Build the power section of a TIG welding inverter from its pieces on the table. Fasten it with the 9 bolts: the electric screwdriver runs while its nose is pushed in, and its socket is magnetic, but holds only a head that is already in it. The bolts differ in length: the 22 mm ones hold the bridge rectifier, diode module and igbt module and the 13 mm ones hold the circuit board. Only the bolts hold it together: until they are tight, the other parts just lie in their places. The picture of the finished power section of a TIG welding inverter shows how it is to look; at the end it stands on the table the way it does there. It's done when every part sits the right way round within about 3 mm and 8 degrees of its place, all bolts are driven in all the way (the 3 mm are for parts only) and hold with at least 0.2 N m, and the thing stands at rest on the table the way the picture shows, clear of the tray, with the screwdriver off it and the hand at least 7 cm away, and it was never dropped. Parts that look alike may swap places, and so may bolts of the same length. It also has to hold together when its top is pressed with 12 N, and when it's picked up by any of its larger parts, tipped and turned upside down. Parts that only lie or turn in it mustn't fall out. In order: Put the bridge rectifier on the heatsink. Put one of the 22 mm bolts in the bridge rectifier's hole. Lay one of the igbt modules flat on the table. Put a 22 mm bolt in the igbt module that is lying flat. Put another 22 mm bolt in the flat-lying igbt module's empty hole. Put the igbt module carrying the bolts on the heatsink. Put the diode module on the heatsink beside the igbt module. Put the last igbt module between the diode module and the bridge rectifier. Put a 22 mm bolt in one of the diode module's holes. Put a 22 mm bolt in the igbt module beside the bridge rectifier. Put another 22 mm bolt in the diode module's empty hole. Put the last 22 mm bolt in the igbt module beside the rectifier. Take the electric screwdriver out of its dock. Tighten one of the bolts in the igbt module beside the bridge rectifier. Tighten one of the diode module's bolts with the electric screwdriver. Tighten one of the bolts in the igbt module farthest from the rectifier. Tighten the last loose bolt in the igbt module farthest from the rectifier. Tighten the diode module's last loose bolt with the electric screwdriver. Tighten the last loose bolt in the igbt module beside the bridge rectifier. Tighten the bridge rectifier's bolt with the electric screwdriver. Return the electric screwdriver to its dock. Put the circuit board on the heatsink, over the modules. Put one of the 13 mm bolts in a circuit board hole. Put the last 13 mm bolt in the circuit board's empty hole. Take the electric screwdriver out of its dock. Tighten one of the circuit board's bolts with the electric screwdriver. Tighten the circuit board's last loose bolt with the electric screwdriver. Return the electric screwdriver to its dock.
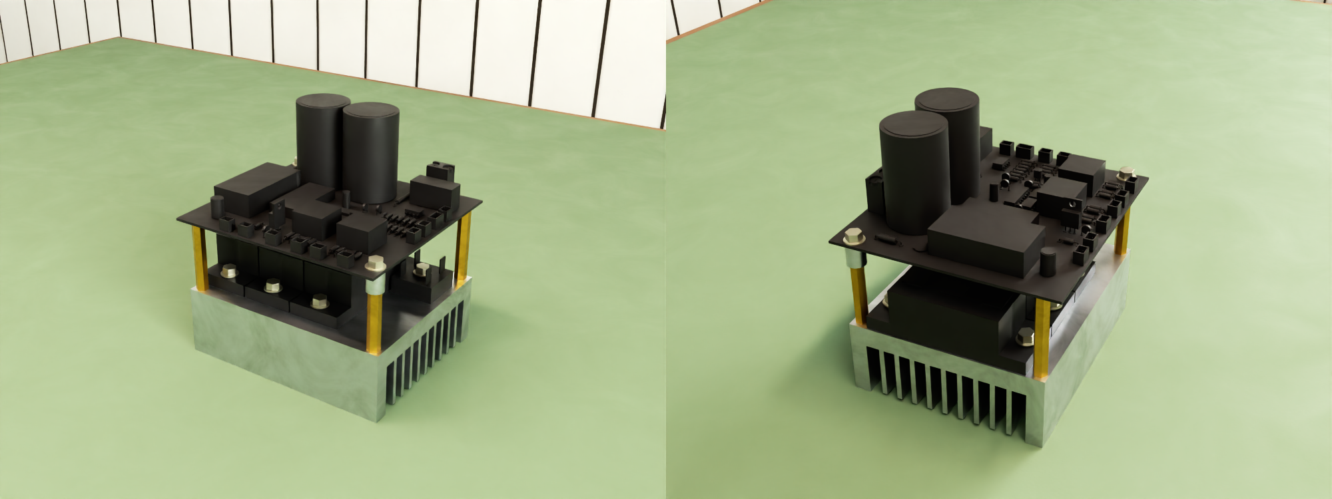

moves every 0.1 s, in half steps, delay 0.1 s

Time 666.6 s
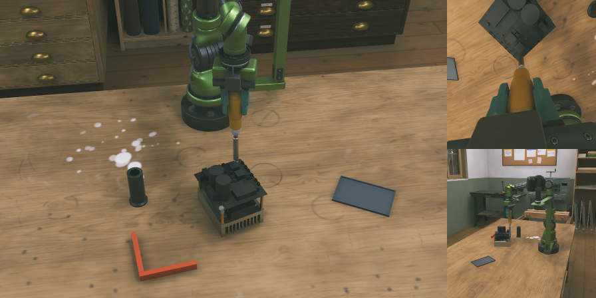C541 R507704515504600500401504514034e491637591

R454508501500500469500
R450510501499500466500
R453512500498500470500
R462512500498500477500
R475508501498500486500
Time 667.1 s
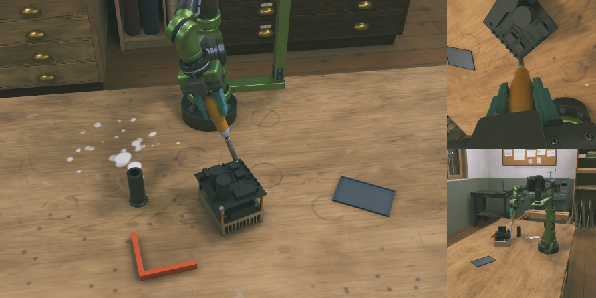C541 R496706516534594499407534514034e489637591

R489504499
R498502499
R503502499
R504500500
R504498500
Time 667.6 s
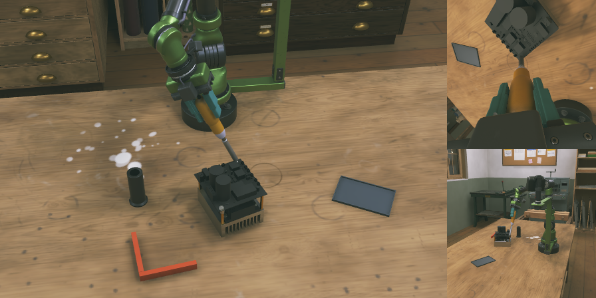C541 R493708516541591499410540514034e489637590

R504498500
hold
R509496500500500504500
R521494499500500513500
R531492500501500521500
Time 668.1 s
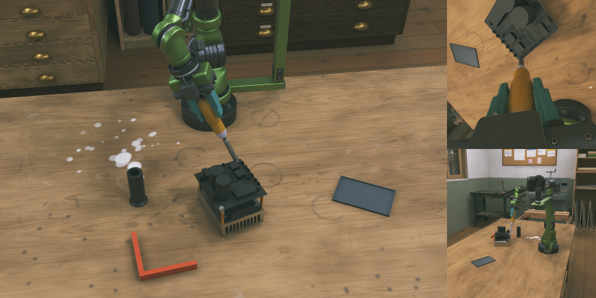C541 R495707516538593499408538514034e489637591

R538492500501500525500
R543494500501500530500
R546496499501500532500
R542498497501500530500
R535500498501502525500
